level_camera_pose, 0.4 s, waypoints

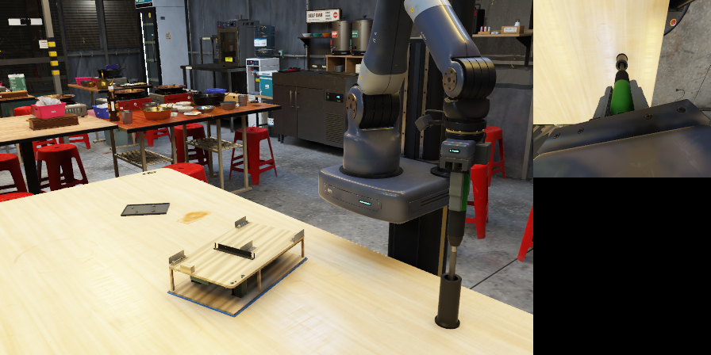R 347 315 856, 0 100 -1, 58 1 81, 30. Base. Camera 1332, -1 29 96, 100 3 0
R587579464500600499558501581030 B500500500

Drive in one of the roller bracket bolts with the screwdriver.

R586570464500600499558501581000
